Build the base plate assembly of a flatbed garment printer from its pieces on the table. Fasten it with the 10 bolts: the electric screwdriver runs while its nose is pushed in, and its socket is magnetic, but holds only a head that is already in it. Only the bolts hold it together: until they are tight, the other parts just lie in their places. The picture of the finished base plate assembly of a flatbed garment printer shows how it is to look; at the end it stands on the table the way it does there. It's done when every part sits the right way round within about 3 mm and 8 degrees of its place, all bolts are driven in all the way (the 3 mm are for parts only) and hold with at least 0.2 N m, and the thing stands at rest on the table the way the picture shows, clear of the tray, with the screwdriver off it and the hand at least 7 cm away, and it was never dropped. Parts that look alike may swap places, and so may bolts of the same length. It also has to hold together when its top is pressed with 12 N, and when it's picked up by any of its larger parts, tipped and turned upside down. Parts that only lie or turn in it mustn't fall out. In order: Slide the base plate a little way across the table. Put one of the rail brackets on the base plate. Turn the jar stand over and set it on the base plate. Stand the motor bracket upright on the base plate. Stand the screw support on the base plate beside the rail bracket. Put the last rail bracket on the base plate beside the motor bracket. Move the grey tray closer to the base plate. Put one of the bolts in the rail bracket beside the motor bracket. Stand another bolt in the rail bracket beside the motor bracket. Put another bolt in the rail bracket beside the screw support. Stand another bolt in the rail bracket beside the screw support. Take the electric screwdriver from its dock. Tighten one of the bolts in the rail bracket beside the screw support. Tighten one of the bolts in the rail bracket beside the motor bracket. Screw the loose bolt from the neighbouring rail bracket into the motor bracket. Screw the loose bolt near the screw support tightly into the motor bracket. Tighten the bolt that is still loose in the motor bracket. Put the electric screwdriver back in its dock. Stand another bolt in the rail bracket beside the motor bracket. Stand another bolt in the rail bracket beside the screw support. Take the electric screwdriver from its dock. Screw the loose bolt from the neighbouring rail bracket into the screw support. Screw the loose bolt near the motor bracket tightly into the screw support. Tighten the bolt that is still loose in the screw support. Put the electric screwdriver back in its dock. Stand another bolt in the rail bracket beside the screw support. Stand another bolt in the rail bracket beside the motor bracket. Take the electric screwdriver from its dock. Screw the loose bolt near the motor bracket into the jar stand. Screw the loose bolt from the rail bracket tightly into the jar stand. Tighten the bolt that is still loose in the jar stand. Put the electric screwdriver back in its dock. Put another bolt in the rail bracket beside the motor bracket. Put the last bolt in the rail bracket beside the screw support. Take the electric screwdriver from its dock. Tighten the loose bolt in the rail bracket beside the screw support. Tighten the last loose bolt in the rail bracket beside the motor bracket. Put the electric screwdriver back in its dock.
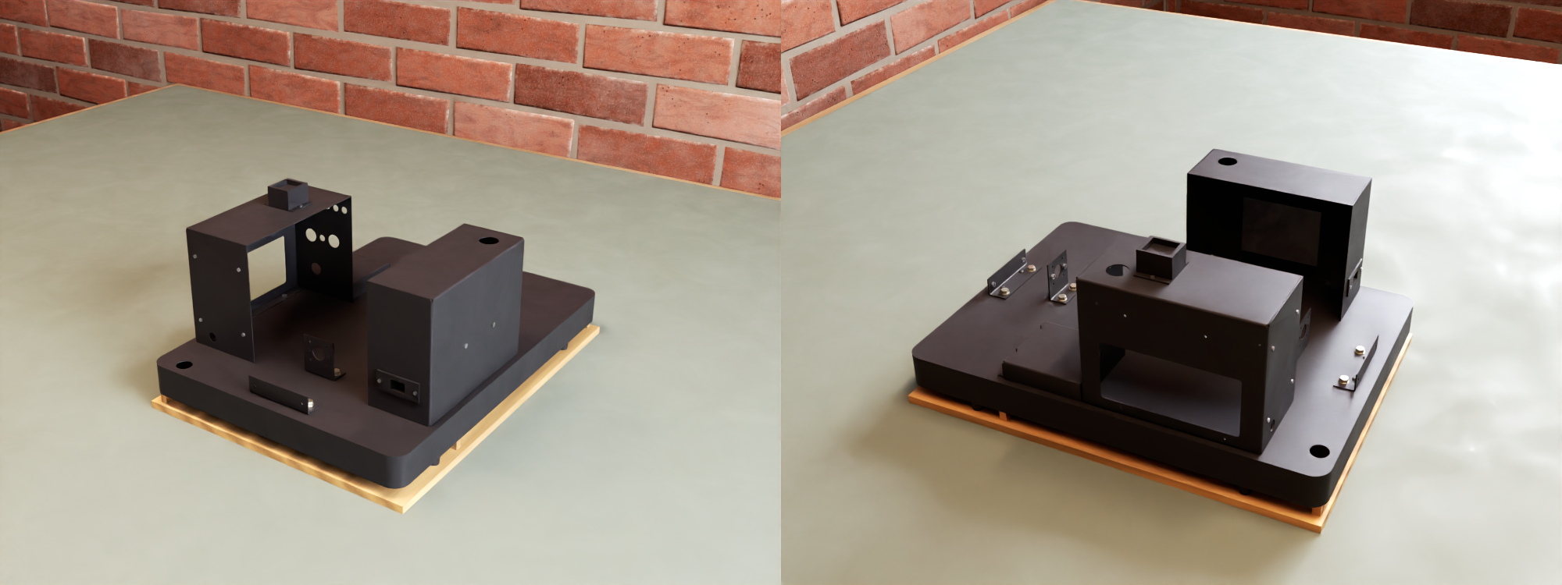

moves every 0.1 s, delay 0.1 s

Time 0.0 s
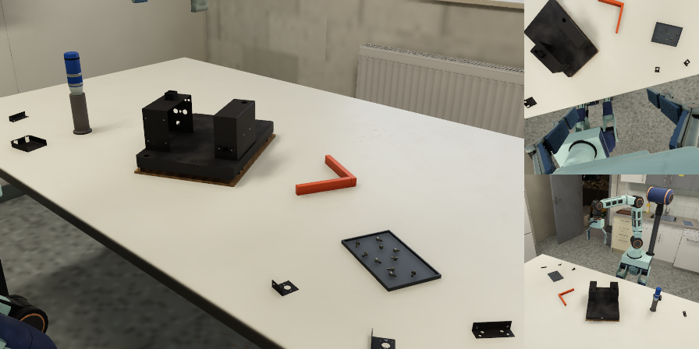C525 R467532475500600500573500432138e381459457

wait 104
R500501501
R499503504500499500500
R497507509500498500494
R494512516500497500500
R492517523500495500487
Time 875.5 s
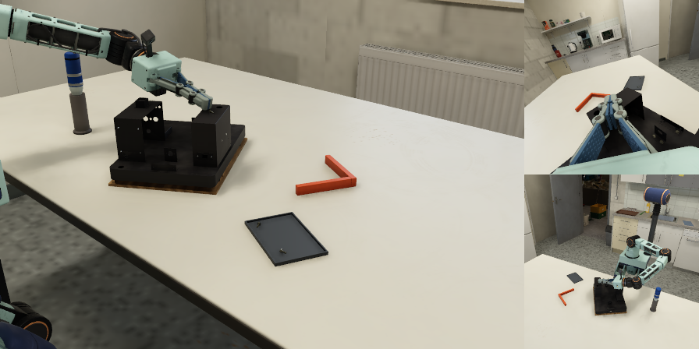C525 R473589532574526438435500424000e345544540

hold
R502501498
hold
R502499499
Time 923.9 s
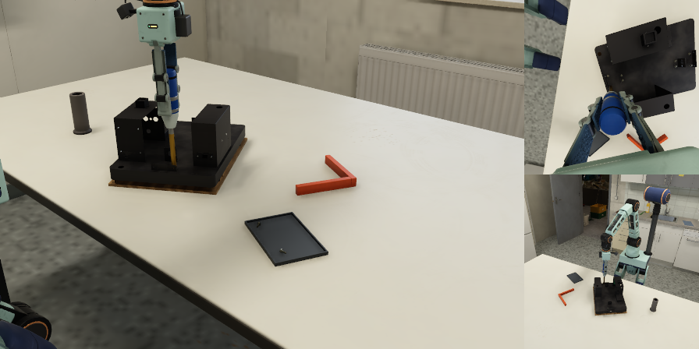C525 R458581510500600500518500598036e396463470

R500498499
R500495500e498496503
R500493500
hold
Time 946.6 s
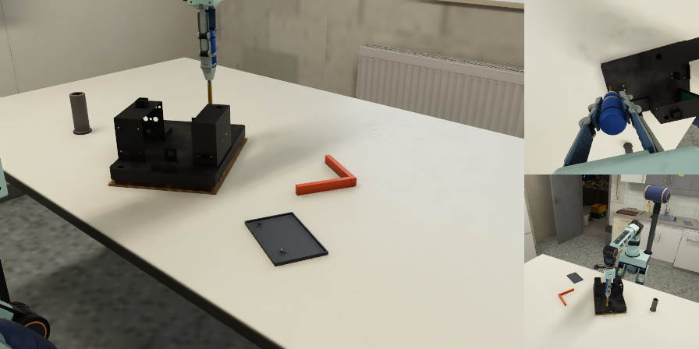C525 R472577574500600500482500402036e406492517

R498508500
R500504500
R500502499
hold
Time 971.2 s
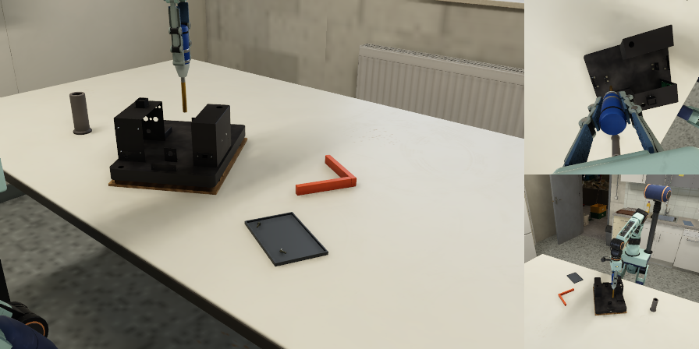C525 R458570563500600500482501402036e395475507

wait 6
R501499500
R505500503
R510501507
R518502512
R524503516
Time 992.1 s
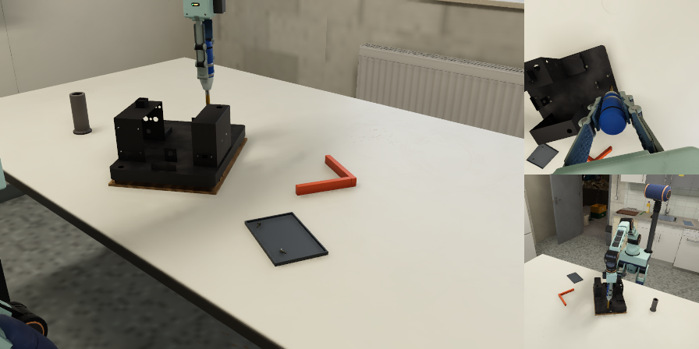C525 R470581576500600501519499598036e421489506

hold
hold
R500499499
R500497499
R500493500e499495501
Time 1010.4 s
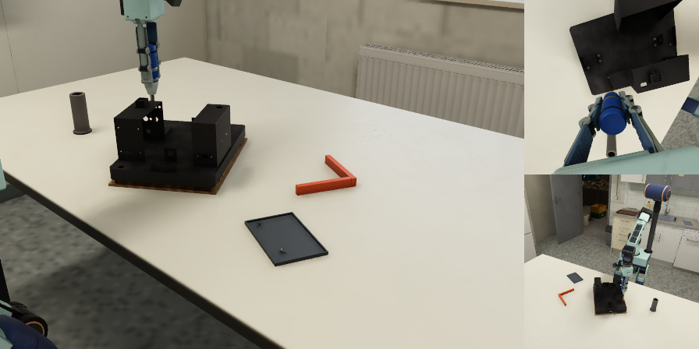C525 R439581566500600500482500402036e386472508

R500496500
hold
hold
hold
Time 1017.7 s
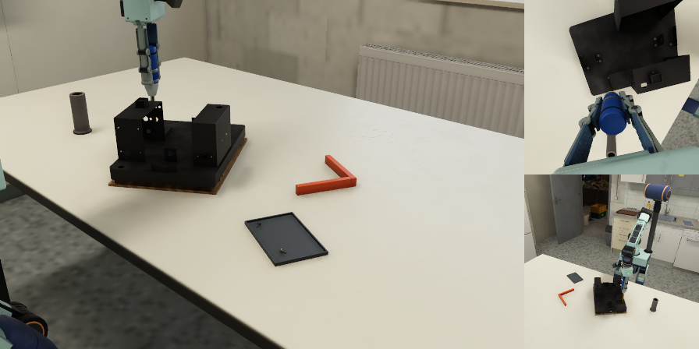C525 R439582566500600500482500402036e386472508

hold
hold
hold
hold
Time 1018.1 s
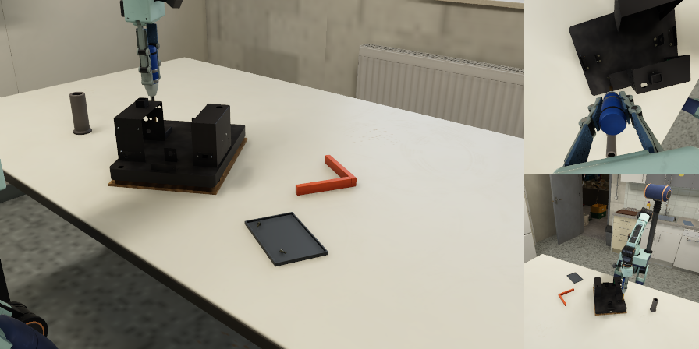C525 R439582566500600500482500402036e386472508

hold
hold
R500503500
R500504500
R500505500
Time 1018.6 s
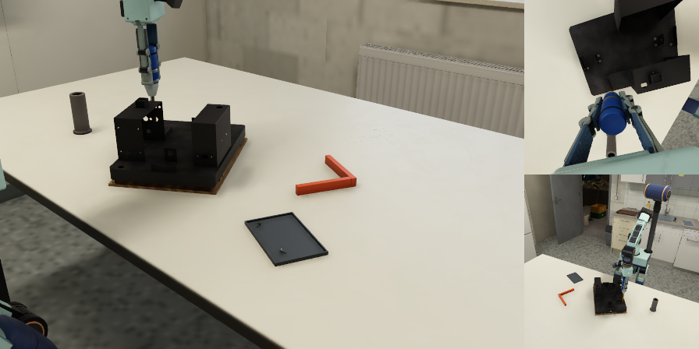C525 R439582566500600500482500402036e386472508

hold
hold
hold
hold
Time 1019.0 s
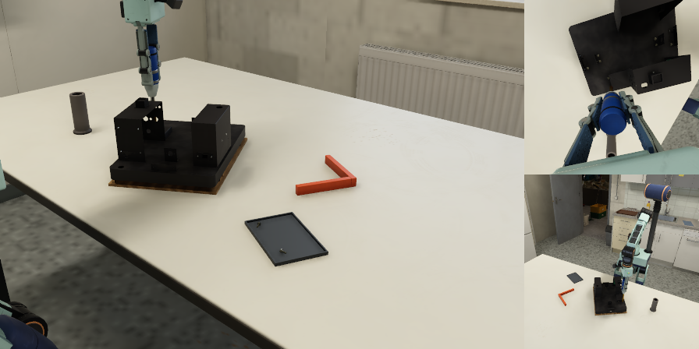C525 R439582566500600500482500402036e386473509

hold
hold
R500504500
hold
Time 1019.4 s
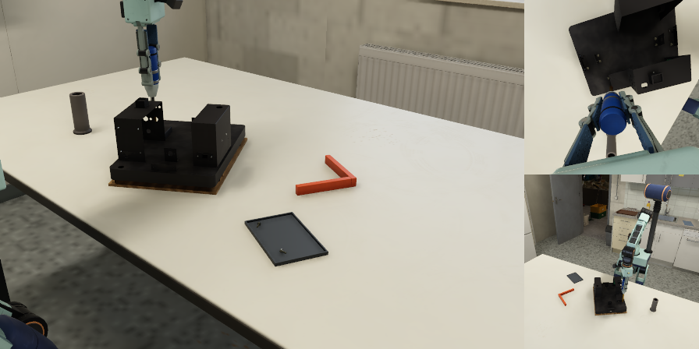C525 R439583566500600500482500402036e386473509

hold
R500504500
hold
hold
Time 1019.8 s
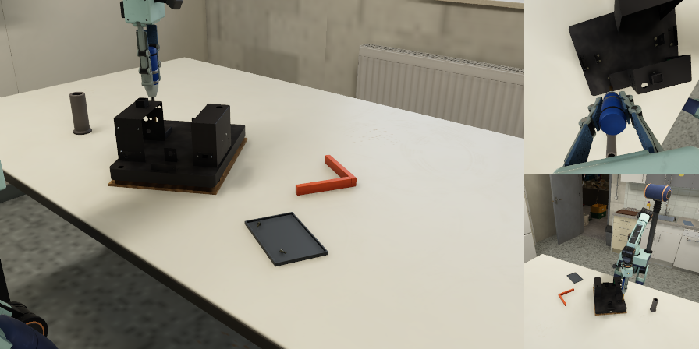C525 R439583566500600500482500402036e386473509

hold
hold
hold
hold
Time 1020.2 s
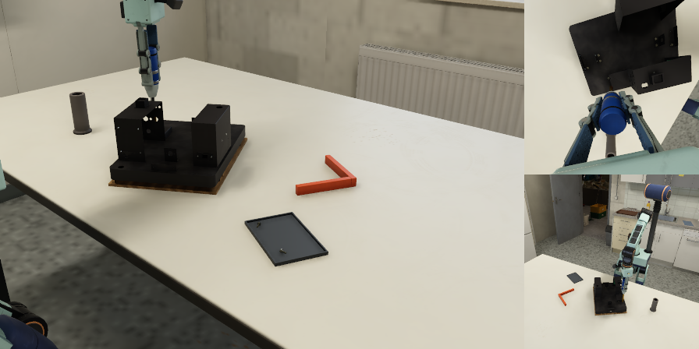C525 R439583566500600500482500402036e386473509

hold
R500504500
hold
hold
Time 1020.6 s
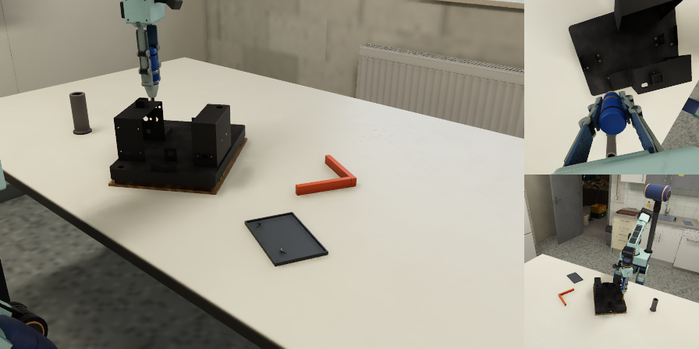C525 R439583566500600500482500402036e386473509

hold
hold
hold
hold
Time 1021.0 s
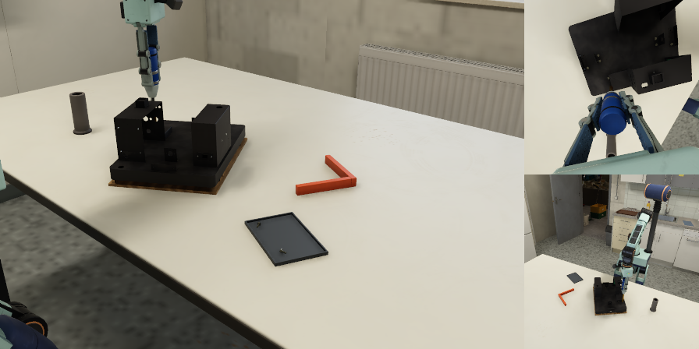C525 R439583566500600500482500402036e386473509

hold
hold
hold
hold
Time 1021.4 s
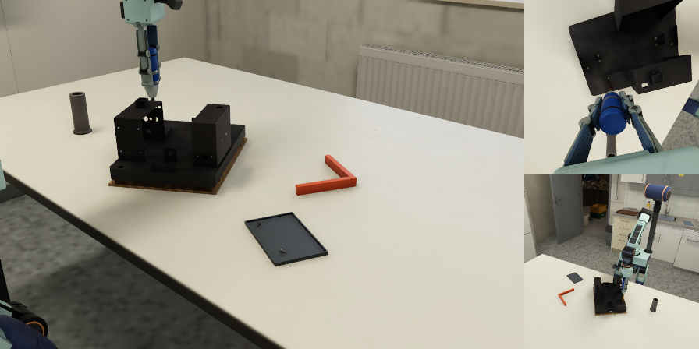C525 R439583566500600500482500402036e386473509

R500502500
R500499500
R500497500
R500496500
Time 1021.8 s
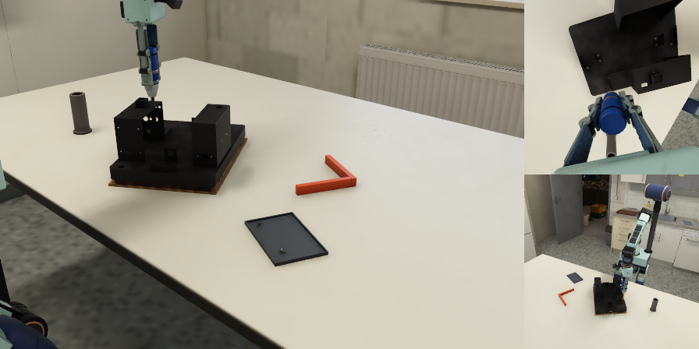C525 R439582566500600500482500402036e386472508

R500495500
hold
hold
hold
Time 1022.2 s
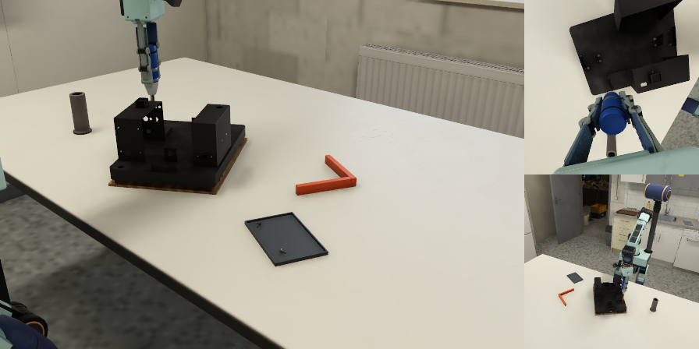C525 R439581566500600500482500402036e386472508

hold
hold
R500495499
R500491499
R503486499
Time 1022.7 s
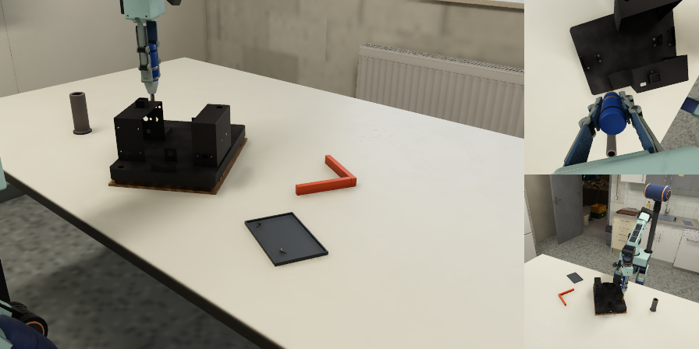C525 R439579566500600500482500402036e386471507

R508484499
R518484497
R527486496
R533491495
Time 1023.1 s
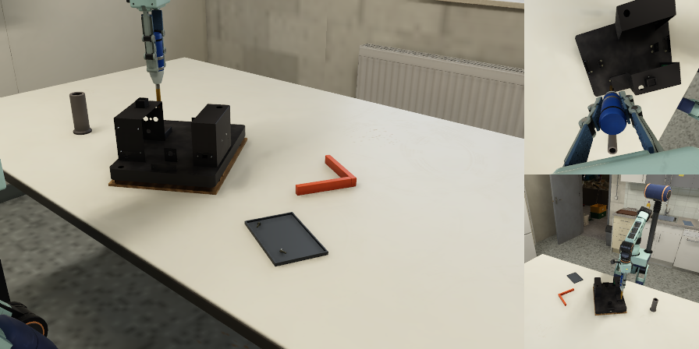C525 R447573565500600500482500402036e389472506

R533497495
R526500496
R517500497
R508499498
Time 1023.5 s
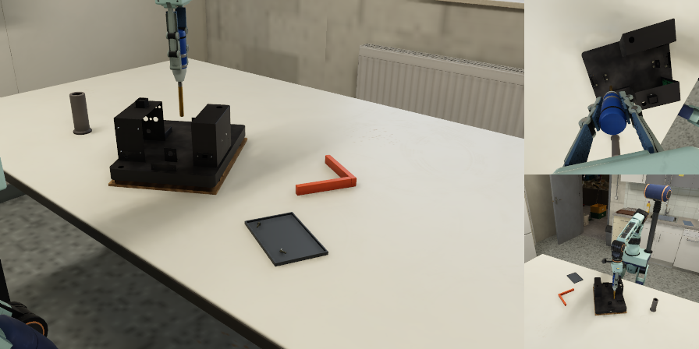C525 R458573563500600500482500402036e396475508

hold
R500499500
hold
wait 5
R496499500
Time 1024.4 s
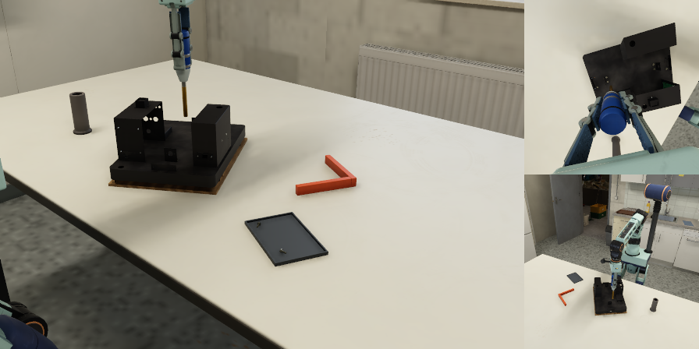C525 R459573563500600500482500402036e396475508

R491500501
R483501503
R476503504
R477507504
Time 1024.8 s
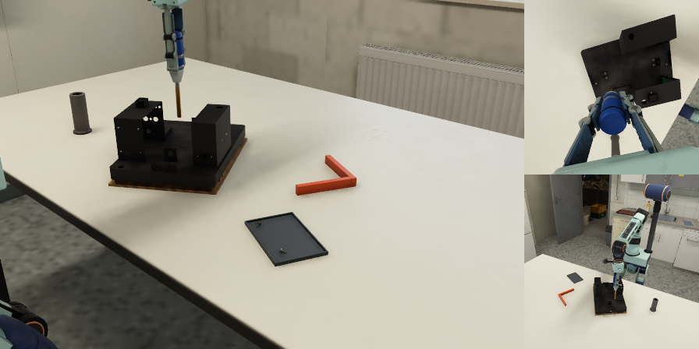C525 R450574564500600500482500402036e392473507

R483511503
R492512502
R497511500
R499508499
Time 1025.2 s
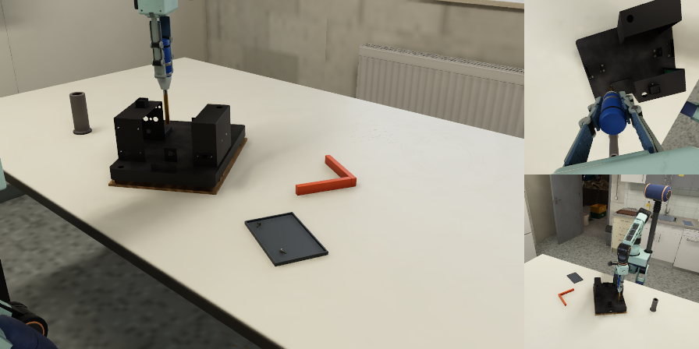C525 R447580565500600500482500402036e390473508

R500505498
hold
R500499500
hold
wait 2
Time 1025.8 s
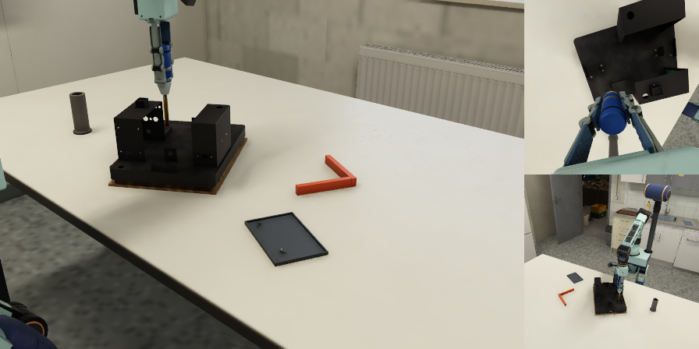C525 R447581565500600500482500402036e390474509

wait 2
R500500500
R500502500
R500504500
R500504500
R500505500
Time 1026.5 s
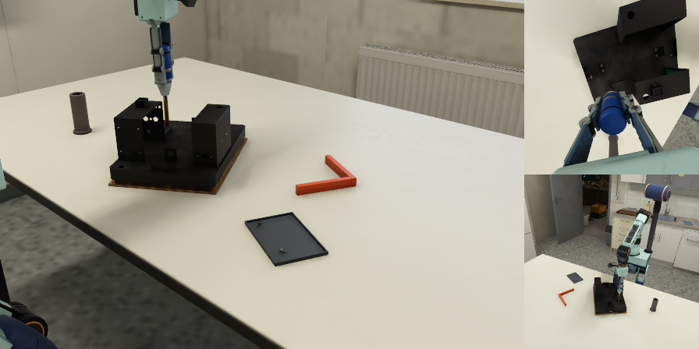C525 R447582565500600500482500402036e391474509

R501505500
hold
hold
hold
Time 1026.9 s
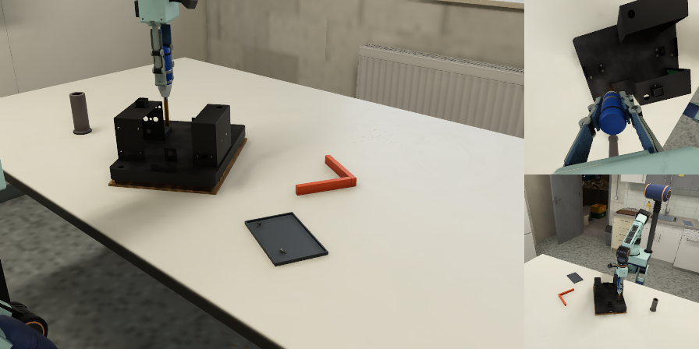C525 R447582565500600500482500402036e391474509

hold
hold
hold
hold
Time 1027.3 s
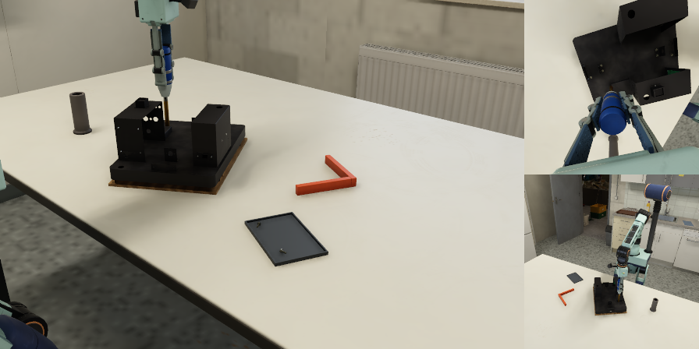C525 R447582565500600500482500402036e391474509

hold
hold
hold
R500503500
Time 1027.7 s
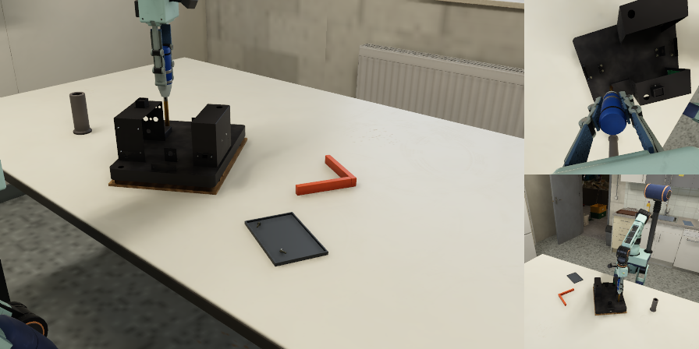C525 R447582565500600500482500402036e391474509

R500505500
hold
R500505500
hold
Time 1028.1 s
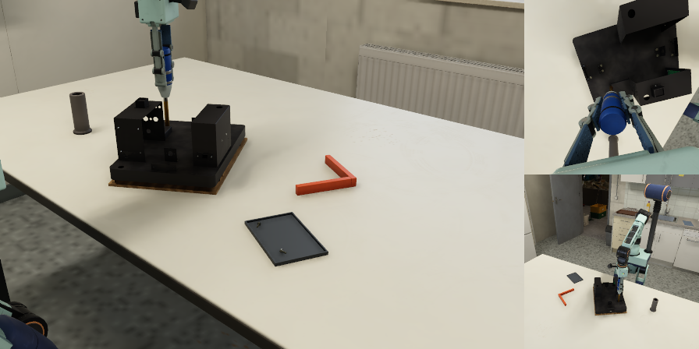C525 R447583565500600500482500402036e391475509

hold
hold
hold
hold
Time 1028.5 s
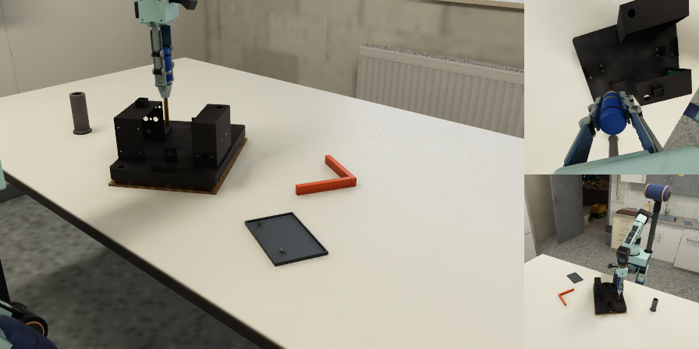C525 R447583565500600500482500402036e391475509

R500505500
hold
hold
hold
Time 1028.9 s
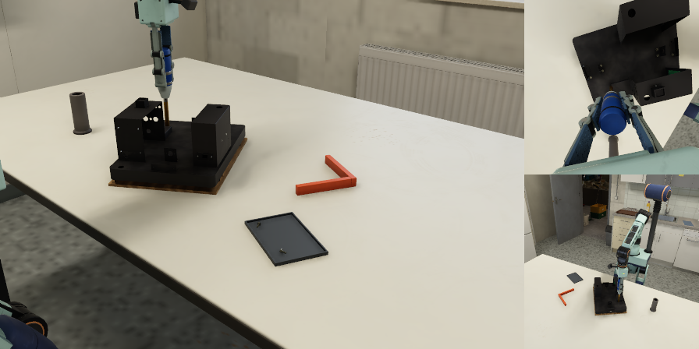C525 R447583565500600500482500402036e391475510

hold
hold
hold
hold
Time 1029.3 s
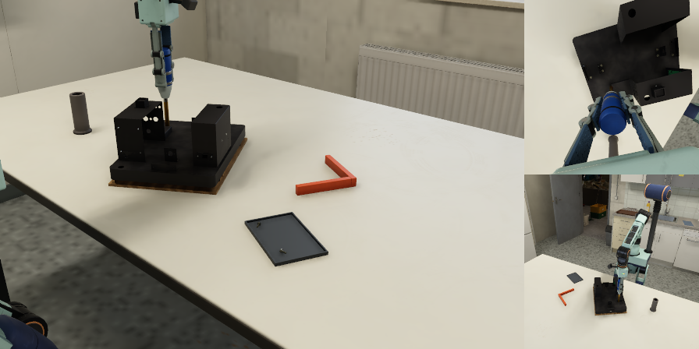C525 R447583565500600500482500402036e391475510

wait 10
R500503500
R500500500
R500497500
R500496500
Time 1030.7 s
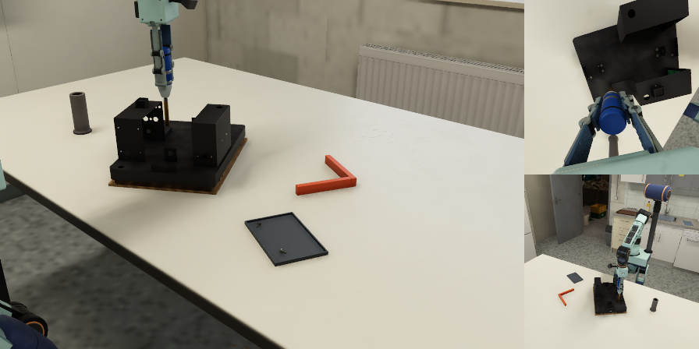C525 R447582565500600500482500402036e391474509

R500495500
hold
hold
hold
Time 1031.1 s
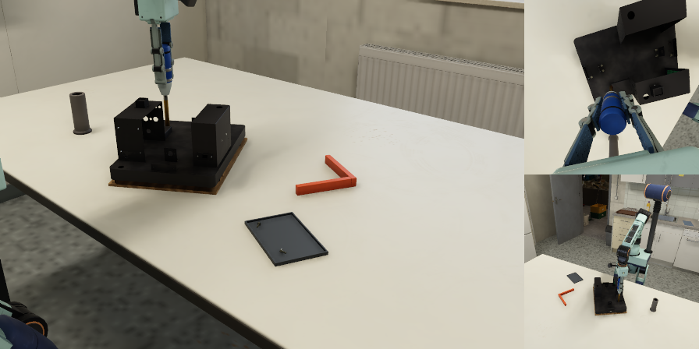C525 R447581565500600500482500402036e391474509

hold
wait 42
R500497500
R500493499
R500487499
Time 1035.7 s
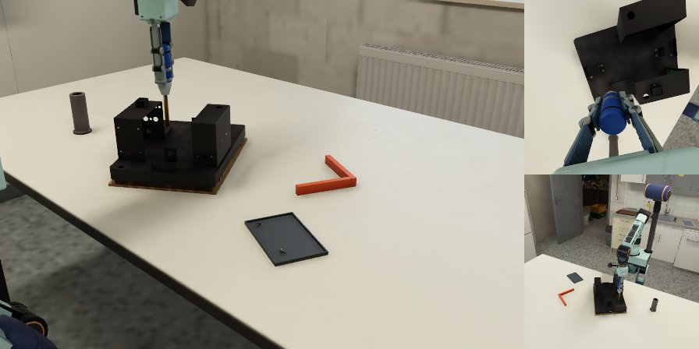C525 R447580565500600500482500402036e390473508

R499481500
R496477501
R490475504
R481476509
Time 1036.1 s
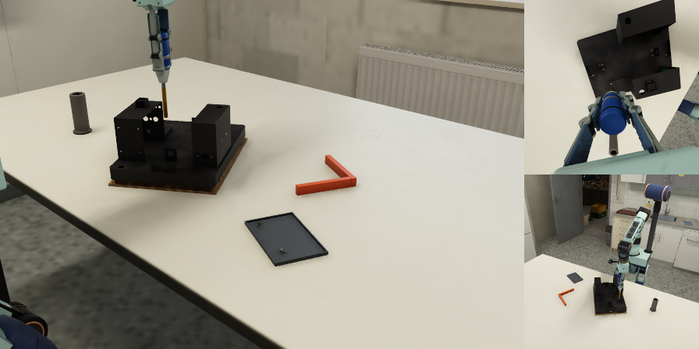C525 R444570566500600500482500402036e388471505

R471483514
R463487517
R458491518
R457493519
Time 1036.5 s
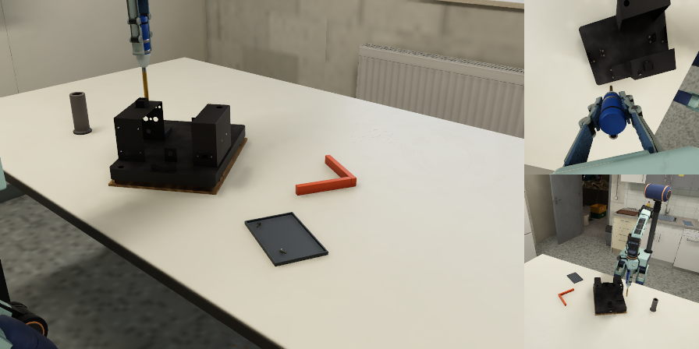C525 R428565573500600500482500402036e381468504

R455495520e480500502
R454495521
R453495521
R454494520
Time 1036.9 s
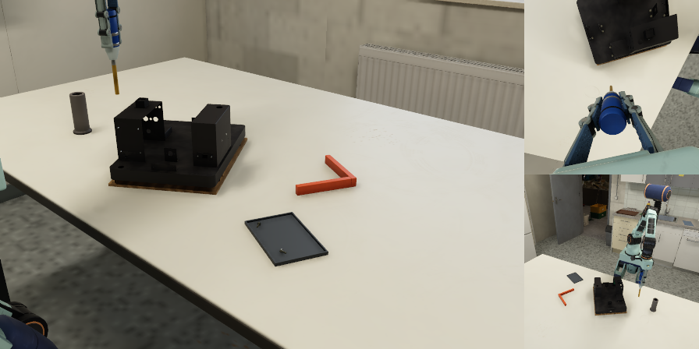C525 R410563581501600500482500402036e373469505

R455493519
R457493518
R464495514
R472496512
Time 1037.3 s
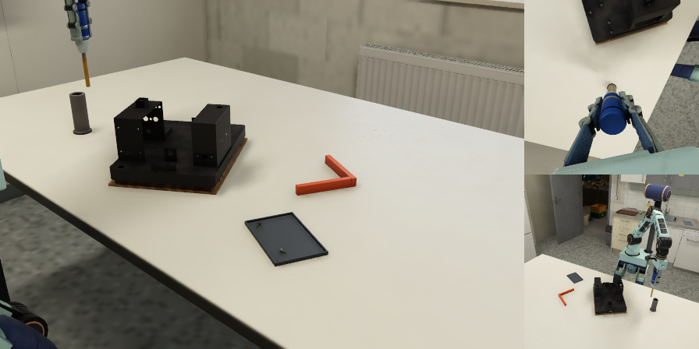C525 R390561590500600500482500402036e367470507

R481496509
R489498505
R495498502
R499499500
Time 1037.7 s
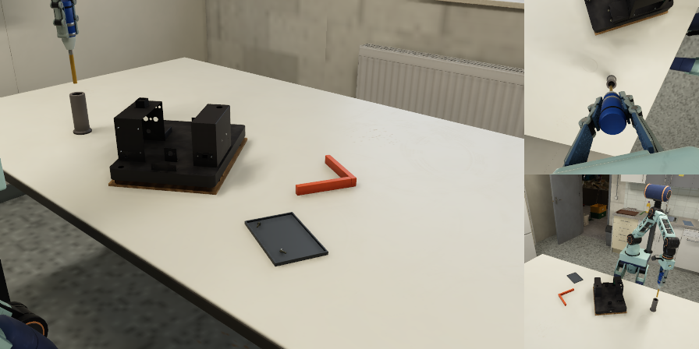C525 R386560592500600500482500402036e365471508

hold
hold
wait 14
R500501499
R501505499
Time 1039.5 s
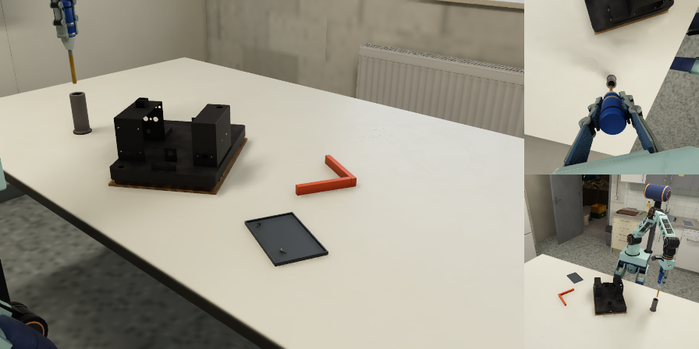C525 R386561591500600500482500402036e365471508

R501511499
R501518499
R500519500
R500514500
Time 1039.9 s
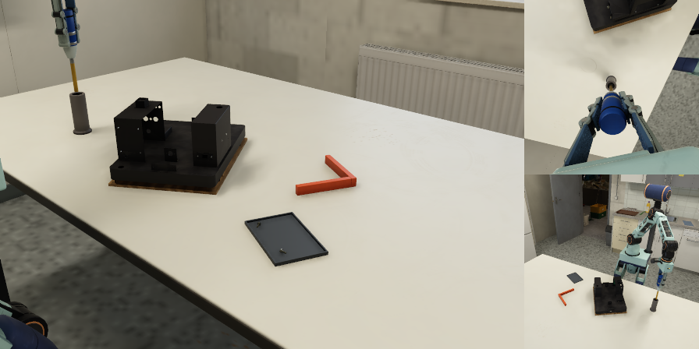C525 R386568591500600500482500402036e365472510

R500507499
hold
hold
hold
hold
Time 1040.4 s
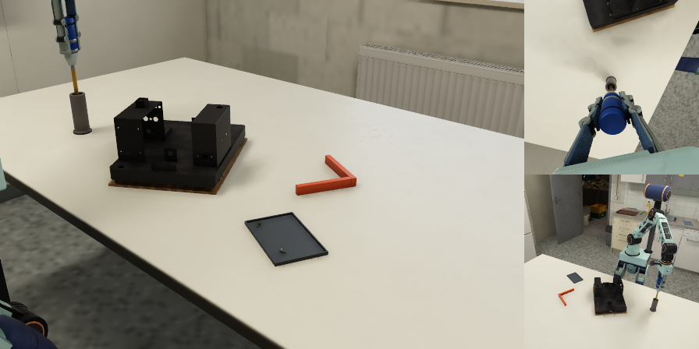C525 R386570591500600500482500402036e365473510

hold
R501501500
R501505501
R500512500
R500518500
R501523500
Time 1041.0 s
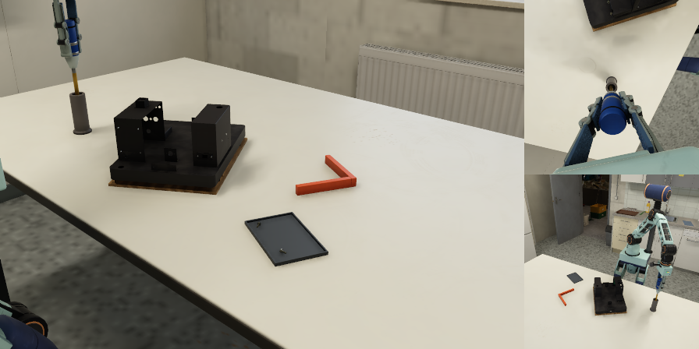C525 R386574591500600500482500402036e365474512

R500526500
R500526500
R500524500
R500518500
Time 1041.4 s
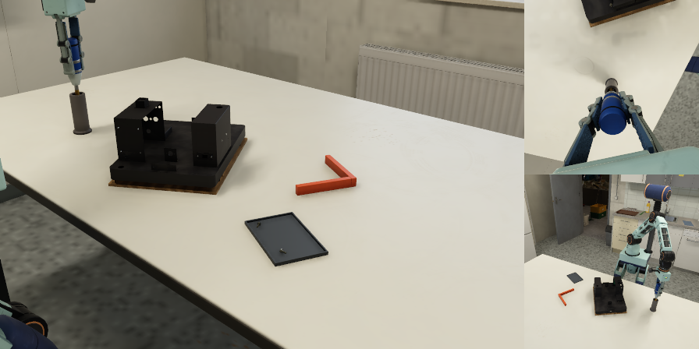C525 R386587591500600500482500402036e365478516

R500512500
R500506500
R500504499
R500502499
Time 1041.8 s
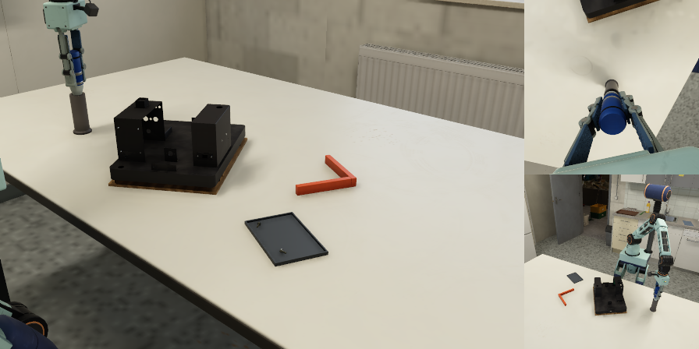C525 R386591592500600500482500402036e365479517

hold
hold
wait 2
R501501500500500500522
hold
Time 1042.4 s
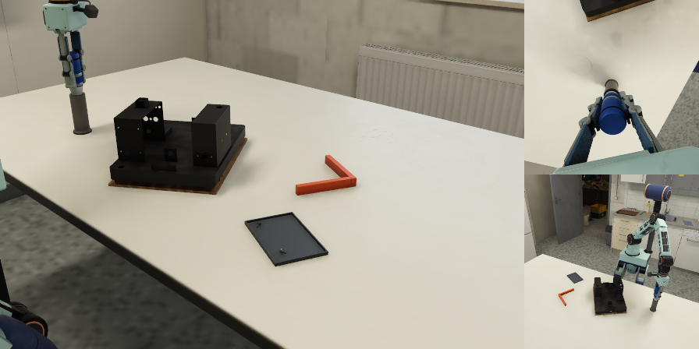C525 R386591592500600501482500402038e365479517

hold
R499500500
hold
hold
